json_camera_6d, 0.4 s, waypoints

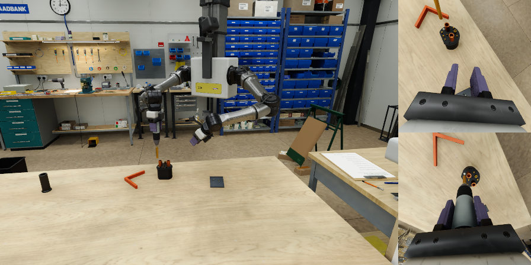R -239 -23 1280, -1 95 32, 37 -29 88, 37. L -23 49 1280, -57 58 58, 55 -26 79, 28. Base. Camera 689, -1 -95 -32
{"right": {"position": [-0.239, -0.023, 1.280], "rotation": [-0.928, -0.126, 0.351, 0.373, -0.290, 0.881], "gripper": 0.037}, "left": {"position": [-0.023, 0.049, 1.280], "rotation": [-0.615, -0.770, 0.168, 0.547, -0.264, 0.794], "gripper": 0.028}, "base": [0.000, 0.000, 0.000]}

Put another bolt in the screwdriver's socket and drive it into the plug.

{"right": {"position": [-0.240, -0.025, 1.279], "rotation": [-0.928, -0.126, 0.351, 0.372, -0.290, 0.882], "gripper": 0.000}, "left": {"position": [0.015, 0.062, 1.272], "rotation": [-0.639, -0.646, 0.418, 0.687, -0.235, 0.688], "gripper": 0.028}, "base": [0.000, 0.000, 0.000]}
